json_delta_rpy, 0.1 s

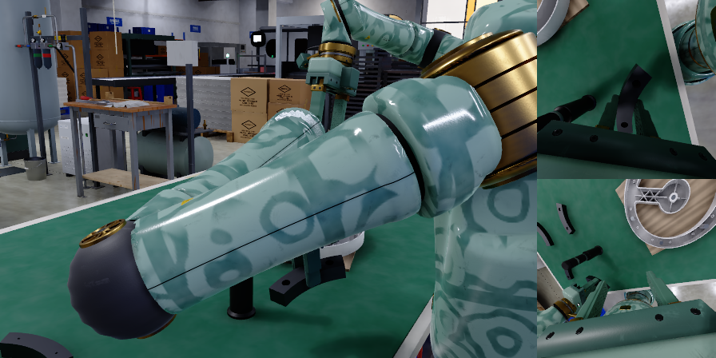R 414 -142 289, 0 24 -97, -8 -97 -24, 68. L 329 79 113, 0 -27 -96, -86 48 -14, 27. Base. Camera 33 648 417, 52 -82 -25, -84 -54 1

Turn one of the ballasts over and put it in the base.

{"right": {"position": {"x": -2.0, "y": 9.2, "z": 4.0}, "rotation": {"roll": 3.9, "pitch": 0.5, "yaw": -1.4}, "grip": 0.58}, "left": {"position": {"x": 3.6, "y": -4.0, "z": 10.3}, "rotation": {"roll": -3.7, "pitch": -0.7, "yaw": -1.3}, "grip": 0.16}}
